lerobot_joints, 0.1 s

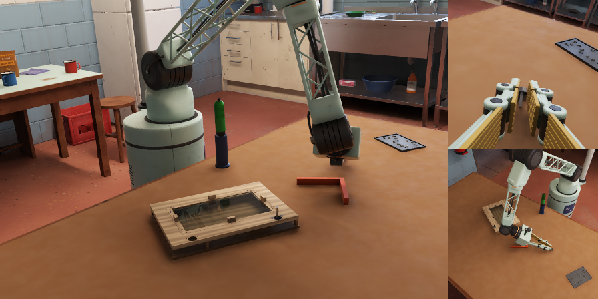R joints 69 53 107 51 74 17, 475 -463 43, 53 71 -46, 81 -59 0, 13. Torso joints 5. Base. Camera -254 -1656 574, 26 90 -35, 95 -30 -5
{"j1.pos": 69.2, "j2.pos": 53.2, "j3.pos": 106.7, "j4.pos": 50.6, "j5.pos": 73.9, "j6.pos": 17.5, "grip.pos": 8, "t1.pos": 5.3, "forward.pos": 0.0, "left.pos": 0.0, "turn_left.pos": 0.0}

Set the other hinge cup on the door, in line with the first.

{"j1.pos": 69.0, "j2.pos": 53.6, "j3.pos": 106.5, "j4.pos": 50.5, "j5.pos": 73.9, "j6.pos": 17.4, "grip.pos": 8, "t1.pos": 5.3, "forward.pos": 0.1, "left.pos": 0.1, "turn_left.pos": 0.0}
